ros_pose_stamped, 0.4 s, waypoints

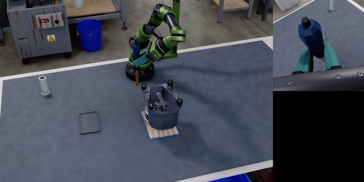R 410 -116 370, -33 -70 -63, -91 42 0, 28. Camera 1641 -423 1209, -76 19 -62, 25 97 -2
pose: {position: {x: 0.4102, y: -0.1164, z: 0.3704}, orientation: {x: 0.485, y: -0.762, z: 0.229, w: 0.362}}
gripper: {position: 0.0276}

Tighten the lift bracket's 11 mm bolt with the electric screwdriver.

pose: {position: {x: 0.4601, y: -0.0387, z: 0.3524}, orientation: {x: 0.533, y: -0.730, z: 0.251, w: 0.347}}
gripper: {position: 0.0003}
